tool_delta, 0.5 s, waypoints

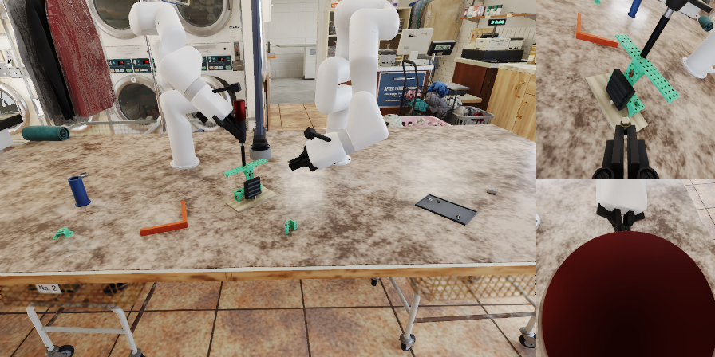R -106 275 899, 70 71 -11, -15 -1 -99, 30. L 80 388 876, -89 44 9, -9 -37 92, 3. Camera 525, -1 45 89, 100 3 0

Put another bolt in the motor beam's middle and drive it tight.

R497499503500500500470 L552531589492530542497
